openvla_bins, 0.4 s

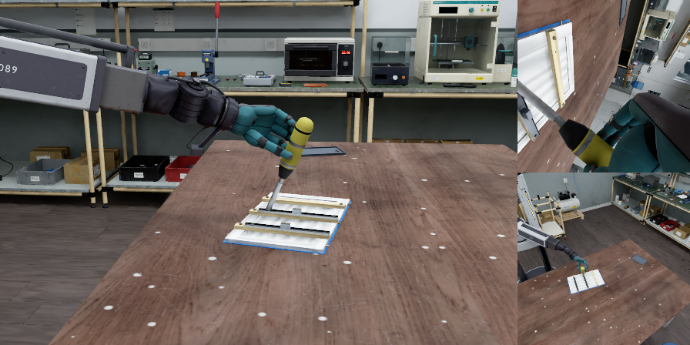R 66 -43 1142, 81 53 -26, 42 -21 88, 28, tips 16 21 122, 20 64 123, 4 64 122, -12 64 119, -28 62 108. Base. Camera 1165, 0 -97 -26

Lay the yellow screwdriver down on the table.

129 115 125 129 126 129 35 128 128 128 128 128 128 128 128 128 128 128 129 128 128 128 128 128 128
